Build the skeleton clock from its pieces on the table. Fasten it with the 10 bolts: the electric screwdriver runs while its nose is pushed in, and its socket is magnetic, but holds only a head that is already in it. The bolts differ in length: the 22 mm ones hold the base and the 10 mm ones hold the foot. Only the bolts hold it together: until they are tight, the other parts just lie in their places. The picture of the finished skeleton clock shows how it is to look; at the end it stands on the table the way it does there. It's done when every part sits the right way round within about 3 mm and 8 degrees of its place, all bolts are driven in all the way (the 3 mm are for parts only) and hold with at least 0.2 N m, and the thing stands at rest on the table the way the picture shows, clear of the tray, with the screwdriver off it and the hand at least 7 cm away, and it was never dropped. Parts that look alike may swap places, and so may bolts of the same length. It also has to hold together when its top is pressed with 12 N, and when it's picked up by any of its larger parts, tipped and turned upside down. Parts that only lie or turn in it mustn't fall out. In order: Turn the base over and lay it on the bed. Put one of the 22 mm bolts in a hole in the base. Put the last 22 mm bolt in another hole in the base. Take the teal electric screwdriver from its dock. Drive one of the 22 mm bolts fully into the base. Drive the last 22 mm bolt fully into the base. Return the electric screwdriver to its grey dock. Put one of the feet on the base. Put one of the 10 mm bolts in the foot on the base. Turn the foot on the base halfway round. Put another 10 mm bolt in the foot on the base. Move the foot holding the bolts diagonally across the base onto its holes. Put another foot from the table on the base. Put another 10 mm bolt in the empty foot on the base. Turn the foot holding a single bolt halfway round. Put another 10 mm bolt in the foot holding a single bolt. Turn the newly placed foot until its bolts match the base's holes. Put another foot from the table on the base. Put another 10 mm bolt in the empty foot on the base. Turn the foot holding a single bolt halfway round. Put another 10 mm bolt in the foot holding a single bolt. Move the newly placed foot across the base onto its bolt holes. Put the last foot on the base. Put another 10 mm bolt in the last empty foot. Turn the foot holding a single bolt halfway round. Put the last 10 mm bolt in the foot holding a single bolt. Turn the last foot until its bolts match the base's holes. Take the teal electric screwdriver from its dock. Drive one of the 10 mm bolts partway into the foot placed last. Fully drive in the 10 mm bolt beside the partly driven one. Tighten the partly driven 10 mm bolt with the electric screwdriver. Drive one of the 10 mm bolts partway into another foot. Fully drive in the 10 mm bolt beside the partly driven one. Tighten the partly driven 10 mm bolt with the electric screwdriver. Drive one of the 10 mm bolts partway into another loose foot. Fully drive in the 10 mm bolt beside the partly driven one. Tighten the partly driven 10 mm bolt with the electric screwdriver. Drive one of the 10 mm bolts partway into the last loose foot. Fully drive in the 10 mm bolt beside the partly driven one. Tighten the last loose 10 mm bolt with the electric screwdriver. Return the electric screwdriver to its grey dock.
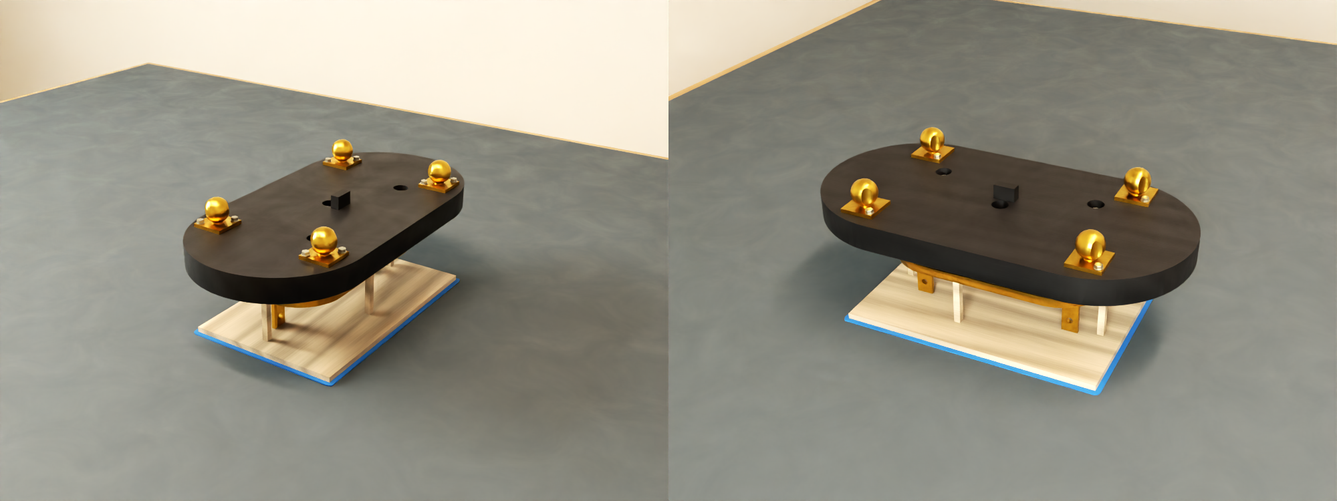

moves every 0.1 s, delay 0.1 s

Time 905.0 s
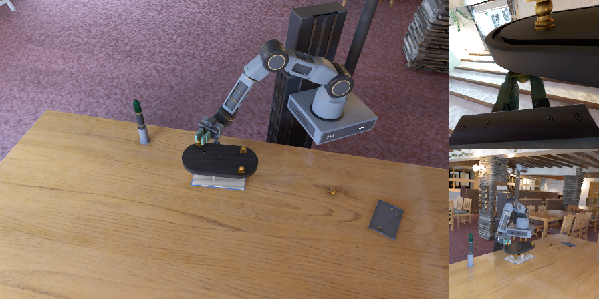C546 R476733485446497416584501446020e549664532

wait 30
R500500500
R500503500
R500505500
R499505500
R499505500
R500504500
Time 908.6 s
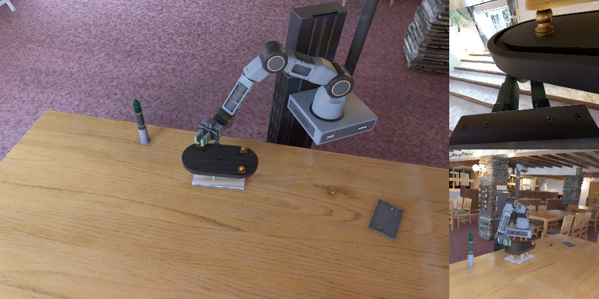C546 R475735485446497416584501446020e549665532

hold
hold
R501501500
hold
R500501500
hold
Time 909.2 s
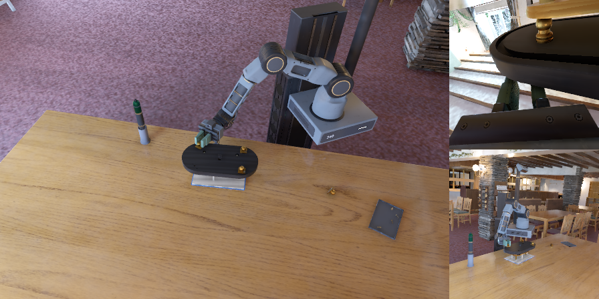C546 R475737485446497416584501446020e548666532

hold
R500501500
R500502500
hold
hold
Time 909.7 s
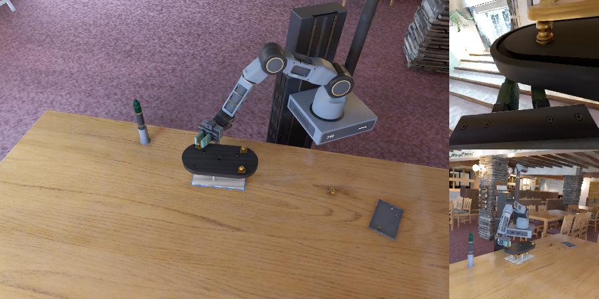C546 R475737485446497416584501446020e548667532

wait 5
R500502500500500500514
R500502500500500500512
hold
hold
hold
R503498504
